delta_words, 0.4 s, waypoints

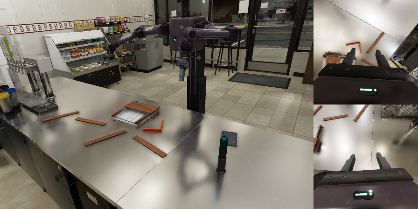R -574 446 2053, -35 71 -61, -87 0 50, 64. L 135 386 1205, -20 94 -28, -26 -33 -91, 60. Base. Camera 751, -2 42 91, 100 6 0

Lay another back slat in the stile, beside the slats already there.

R right 1 up 1 tipaway 0 L right 1 tipaway 0 B498507635
